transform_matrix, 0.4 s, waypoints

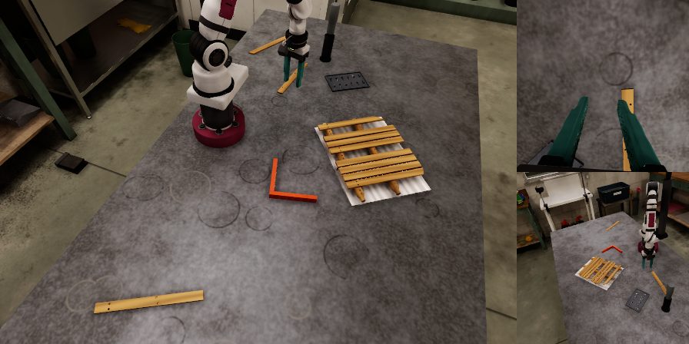R 167 247 74, 1 -2 -100, -95 30 -2, 40. Camera 403 -648 745, -23 56 -79, 93 38 0
matrix: -0.299 -0.954 0.012 0.167 -0.954 0.299 -0.016 0.247 0.012 -0.016 -1.000 0.074; gripper: 0.040

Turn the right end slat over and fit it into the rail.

matrix: -0.152 -0.988 -0.001 0.123 -0.988 0.152 0.000 0.261 0.000 0.001 -1.000 0.073
